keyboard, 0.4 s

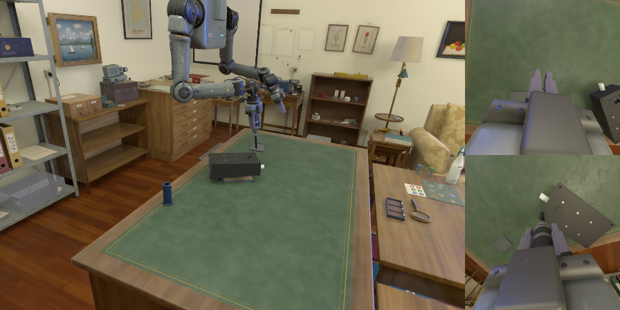R 145 455 1468, 17 99 0, -62 11 -78, 37. L 342 445 1768, 45 87 -20, -39 -1 -92, 10. Base. Camera 750, 2 40 92, 100 -5 0

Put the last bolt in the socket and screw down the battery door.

R> a22 f15 s4 e13 j7 x10
